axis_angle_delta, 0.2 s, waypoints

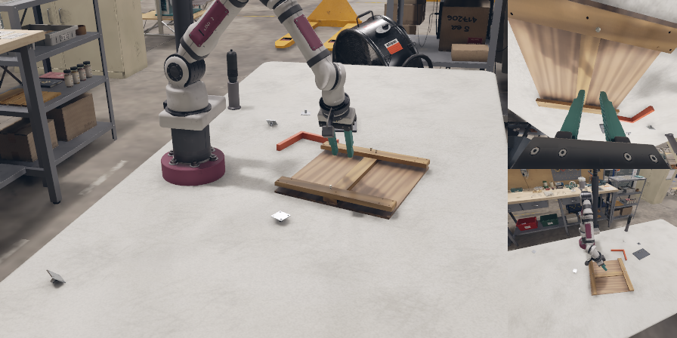R 397 27 850, 6 44 -90, -99 12 0, 28. Camera 624 -1317 1419, -30 86 -41, 95 31 -4

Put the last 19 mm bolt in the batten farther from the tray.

position: 0.3 4.9 0.1; rotation: -0.85 0.17 -0.51 3.0; gripper: 3.3
